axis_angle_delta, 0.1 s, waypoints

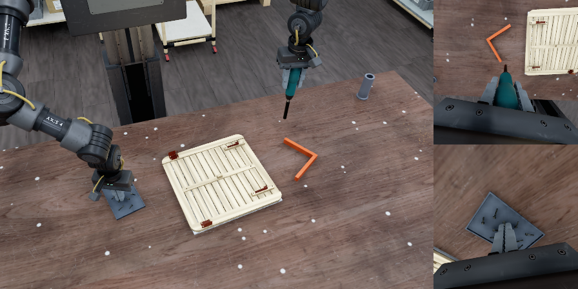R 457 -154 20, -5 2 -100, -43 -90 0, 2. L 404 428 286, 0 -1 -100, -18 -98 1, 34. Base. Camera 1189 -86 1007, -63 22 -74, 32 95 1

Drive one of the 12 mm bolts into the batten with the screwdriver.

right position: 0.8 0.9 3.6; rotation: 0.56 -0.47 0.68 6.1; gripper: 0.3
left position: 1.5 -4.2 0.9; rotation: 0.26 0.16 -0.95 0.1; gripper: 0.0
base: 0.0 0.0 0.0
